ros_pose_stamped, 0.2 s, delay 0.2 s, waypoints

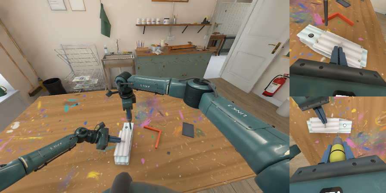R 534 0 983, 0 0 -100, 100 3 0, 34. L 477 80 818, 4 -83 -56, -100 -5 0, 3. Base. Camera 114 -16 1403, 79 -14 -60, -18 -98 0
right_pose: {position: {x: 0.5337, y: 0.0004, z: 0.9829}, orientation: {x: 0.696, y: 0.718, z: 0.001, w: 0.002}}
right_gripper: {position: 0.0339}
left_pose: {position: {x: 0.4773, y: 0.0797, z: 0.8176}, orientation: {x: 0.638, y: -0.610, z: 0.341, w: 0.322}}
left_gripper: {position: 0.0026}
base: {forward: 0.0000, left: 0.0000, turn_left: 0.000}

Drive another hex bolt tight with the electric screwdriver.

right_pose: {position: {x: 0.5354, y: 0.0012, z: 0.9738}, orientation: {x: 0.696, y: 0.718, z: -0.002, w: 0.001}}
right_gripper: {position: 0.0000}
left_pose: {position: {x: 0.4749, y: 0.0812, z: 0.8089}, orientation: {x: 0.643, y: -0.610, z: 0.332, w: 0.322}}
left_gripper: {position: 0.0063}
base: {forward: 0.0000, left: 0.0002, turn_left: 0.000}
